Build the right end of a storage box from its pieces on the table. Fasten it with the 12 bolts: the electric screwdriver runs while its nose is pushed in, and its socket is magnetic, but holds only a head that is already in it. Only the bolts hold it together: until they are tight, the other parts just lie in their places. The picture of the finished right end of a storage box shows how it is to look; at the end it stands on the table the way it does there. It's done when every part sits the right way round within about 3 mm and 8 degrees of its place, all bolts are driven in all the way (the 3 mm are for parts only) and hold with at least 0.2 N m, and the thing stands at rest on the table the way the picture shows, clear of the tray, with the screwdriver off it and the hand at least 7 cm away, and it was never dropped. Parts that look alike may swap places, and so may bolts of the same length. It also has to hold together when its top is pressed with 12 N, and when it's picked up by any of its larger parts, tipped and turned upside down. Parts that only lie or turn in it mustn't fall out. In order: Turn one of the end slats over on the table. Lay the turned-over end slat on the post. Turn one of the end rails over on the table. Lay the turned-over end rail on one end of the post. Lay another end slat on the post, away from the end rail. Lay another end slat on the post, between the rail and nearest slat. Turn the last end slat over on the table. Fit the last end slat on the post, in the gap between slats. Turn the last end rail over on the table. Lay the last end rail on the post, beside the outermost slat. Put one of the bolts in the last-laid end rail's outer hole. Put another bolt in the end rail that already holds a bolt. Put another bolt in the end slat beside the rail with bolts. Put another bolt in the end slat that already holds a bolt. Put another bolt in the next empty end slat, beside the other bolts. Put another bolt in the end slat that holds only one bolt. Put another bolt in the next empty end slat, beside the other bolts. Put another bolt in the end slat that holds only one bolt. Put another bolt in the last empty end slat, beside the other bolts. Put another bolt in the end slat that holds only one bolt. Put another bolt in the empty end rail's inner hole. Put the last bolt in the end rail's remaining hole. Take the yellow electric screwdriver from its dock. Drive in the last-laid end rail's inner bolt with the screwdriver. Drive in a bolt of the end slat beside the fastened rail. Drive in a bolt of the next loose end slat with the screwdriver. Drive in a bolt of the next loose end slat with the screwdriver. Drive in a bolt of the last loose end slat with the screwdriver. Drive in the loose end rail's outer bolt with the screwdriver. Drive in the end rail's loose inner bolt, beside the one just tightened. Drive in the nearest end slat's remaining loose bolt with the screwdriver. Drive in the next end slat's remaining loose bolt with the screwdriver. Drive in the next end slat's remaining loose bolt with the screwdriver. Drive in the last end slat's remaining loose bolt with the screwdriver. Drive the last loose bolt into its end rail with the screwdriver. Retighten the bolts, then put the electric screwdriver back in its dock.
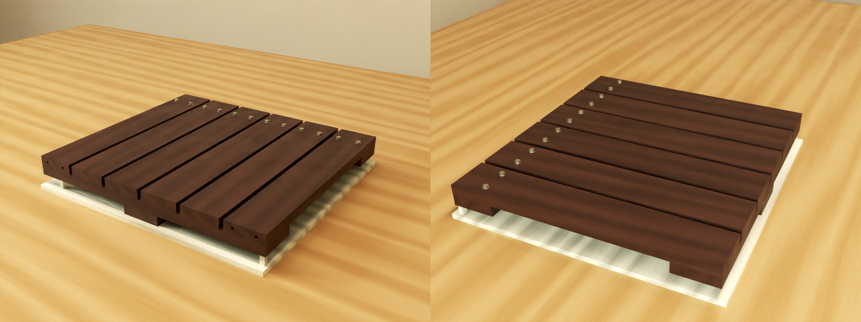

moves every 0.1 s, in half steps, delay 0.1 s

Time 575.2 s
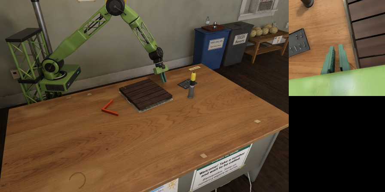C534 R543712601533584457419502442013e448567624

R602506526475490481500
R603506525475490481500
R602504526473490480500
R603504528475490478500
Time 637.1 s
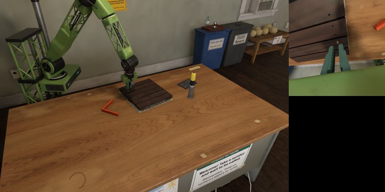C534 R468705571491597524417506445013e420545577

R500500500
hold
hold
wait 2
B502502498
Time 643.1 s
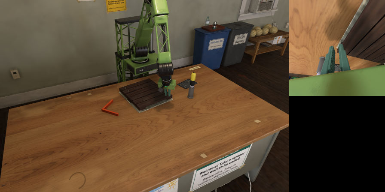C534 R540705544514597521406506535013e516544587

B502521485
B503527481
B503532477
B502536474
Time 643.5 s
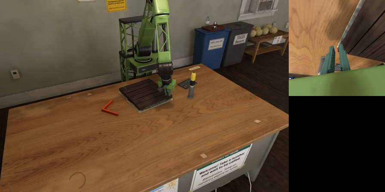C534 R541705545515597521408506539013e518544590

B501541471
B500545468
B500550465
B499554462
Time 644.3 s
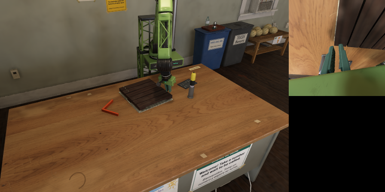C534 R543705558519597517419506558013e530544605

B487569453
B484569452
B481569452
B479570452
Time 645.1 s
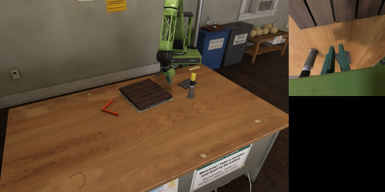C534 R548705589523597510439506579013e549544637

B468559455
B468556456
B468552458
B468548460
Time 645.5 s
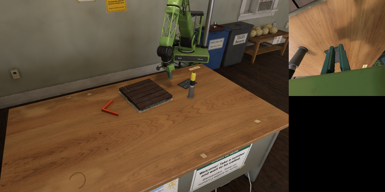C534 R551705609524597507451506587013e559544656

B469544462
B469539465
B471535468
B474531471
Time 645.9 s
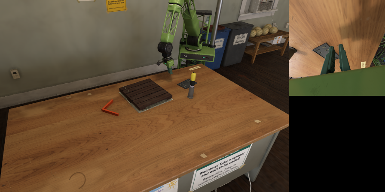C534 R553705628525597504461506592013e567544673

B476527474
B479523477
B482518481
B485514485
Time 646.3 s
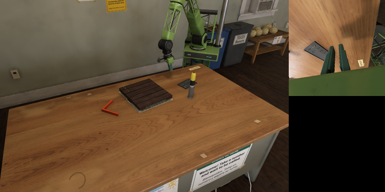C534 R555705640525597502468506595013e573544686

B489511488
B492507492
B496503496
hold
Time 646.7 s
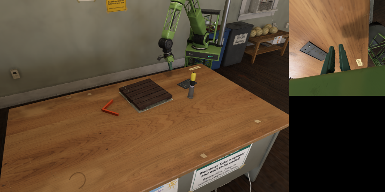C534 R555705647525597502471506596013e575544692

hold
hold
hold
hold
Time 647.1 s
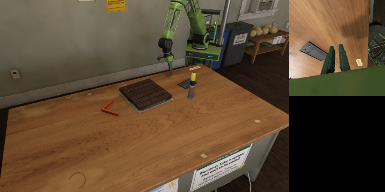C534 R555705646525597502471506596013e575544692

hold
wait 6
R500488497500502503500
R505470494499506508500
R508446487498510514505
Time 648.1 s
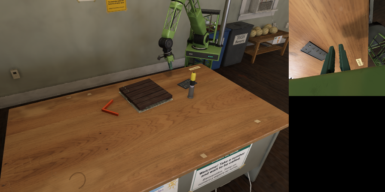C534 R555703646524597501472506596013e576544692

R509426479497514520500
R512418475496518525500
R512422472495522528500
R510432473496522530500
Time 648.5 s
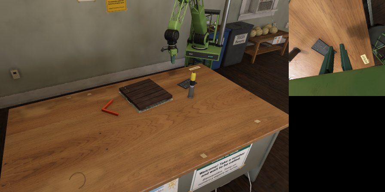C534 R557687641508600496483505598018e589533700

R510448476499522530500
R509464479501522529500
R508472480501520529505
R508476480501520529500
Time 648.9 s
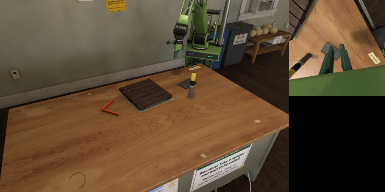C534 R559677636485599496499504600018e603526704

R511482480502520528500
R511488480504522527500
R511490480505522528503
R511498478506524533500
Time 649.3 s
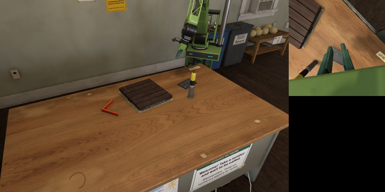C534 R562672632465594502514503599026e611526701

R514504475508526536503
R519516475513530540500
R522530475517534542503
R523542474519532541500
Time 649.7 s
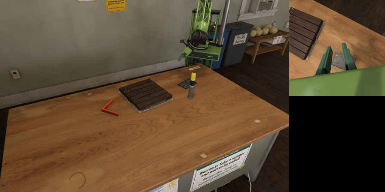C534 R565674627443580519534502594032e619532688

R524550478519532538503
R522562482521528534500
R520574483520524528500
R520580486517522524500
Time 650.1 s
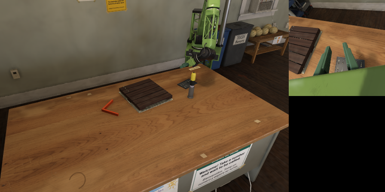C534 R570686622431558543553500585034e624551662

R518588487517520520500
R517590486514516517500
R514584488511512512505
R514572488507508507500
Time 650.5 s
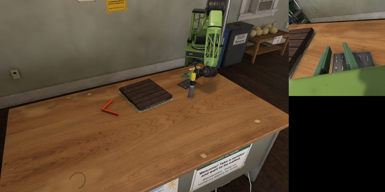C534 R574705619430542558564500577034e625576641

R512556489503504505500
R510534493501502502497
R503514498
hold
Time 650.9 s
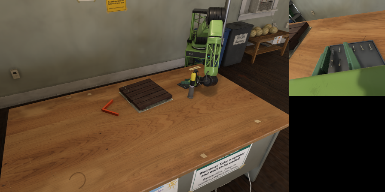C534 R576715617431539562567500575035e626589632

R500500500
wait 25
R500500500500500500494
R500504503
R498508504500502500487
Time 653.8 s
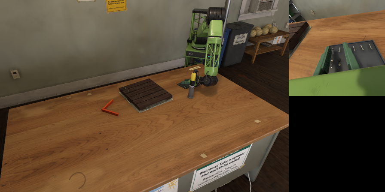C534 R576715617431539561567500575036e626589632

R496508505500504500500
R496508505500504500494
R499508506500504500500
R498508504
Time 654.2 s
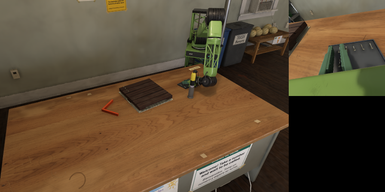C534 R575717618433539563568500573015e625590632

R496508505500502500497
R498510504
R498510501
R500508500
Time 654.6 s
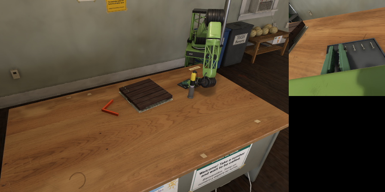C534 R575719619434539564569500572013e624592631

R500506500
R499506498
R499506498
R500506500
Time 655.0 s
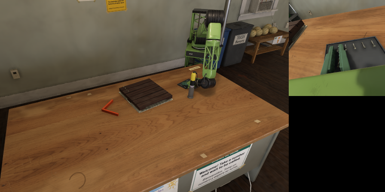C534 R575721618434539564569500572013e624593630

R500500500
hold
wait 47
R500500503
R498498504
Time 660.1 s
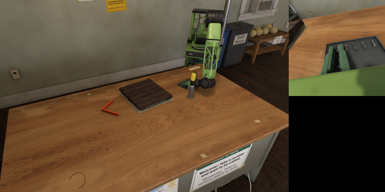C534 R575721618434539564569500572013e624593630

hold
R498500501
R500502500
hold
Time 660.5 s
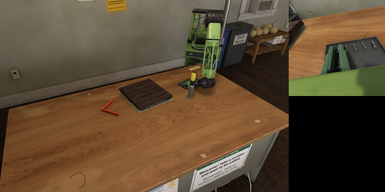C534 R574721619434539564569500572013e624593630

R500500500500500500487
hold
hold
hold
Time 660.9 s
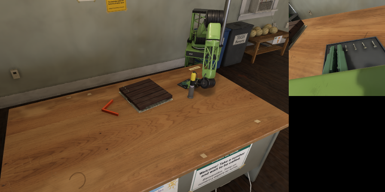C534 R574721619434539564569500572006e623593630

R500492500
R500478500
R500466500
R500456500
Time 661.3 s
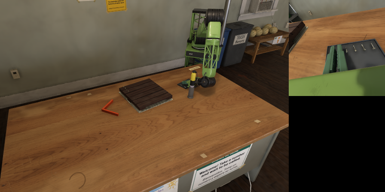C534 R574717619434539564569500572006e624591631

R500458500
R500464500
R500478500
hold
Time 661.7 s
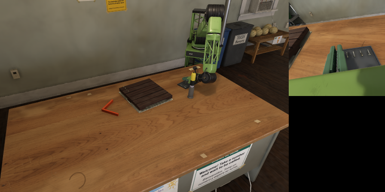C534 R574709619434539564569500572006e624585635

hold
hold
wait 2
B495505499
B485514498
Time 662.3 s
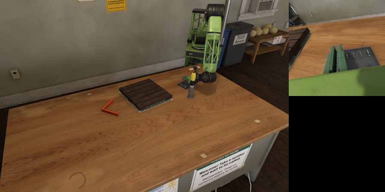C534 R574709619434539564569500572006e624584636

B477521497
B477521498
B485514498
hold
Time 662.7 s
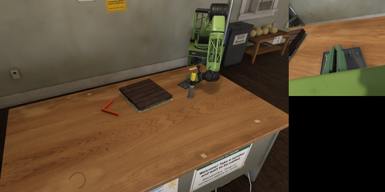C534 R583709624434539564570500572006e633584641

hold
hold
hold
hold
